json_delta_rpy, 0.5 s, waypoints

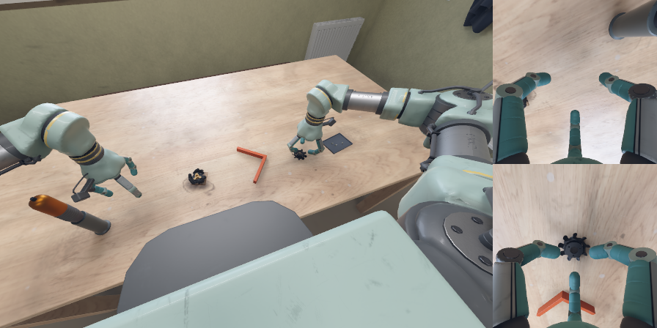R 451 -389 800, -1 0 -100, -88 48 1, 48, tips 0 -32 133, 28 16 132, -28 15 133. L 452 240 868, -1 0 -100, -15 99 0, 83, tips 0 50 147, 43 -25 146, -43 -24 146. Base. Camera 94 -24 1346, 54 -19 -82, -33 -94 0

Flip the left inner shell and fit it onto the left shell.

{"right": {"position": {"x": 0.8, "y": 0.6, "z": -22.9}, "thumb": {"thumb_x": 0.0, "thumb_y": 0.1, "thumb_z": 0.0}, "index": {"index_x": 0.6, "index_y": -0.1, "index_z": 0.1}, "middle": {"middle_x": -0.4, "middle_y": 0.0, "middle_z": -0.2}}, "left": {"position": {"x": -0.1, "y": -0.2, "z": 0.1}, "rotation": {"roll": -0.1, "pitch": 0.0, "yaw": 0.0}, "thumb": {"thumb_x": 0.0, "thumb_y": 0.2, "thumb_z": 0.0}, "index": {"index_x": 0.3, "index_y": -0.3, "index_z": 0.0}, "middle": {"middle_x": -0.3, "middle_y": -0.1, "middle_z": 0.0}}, "base": {"forward": 0.0, "left": 0.1, "turn_left": 0.0}}
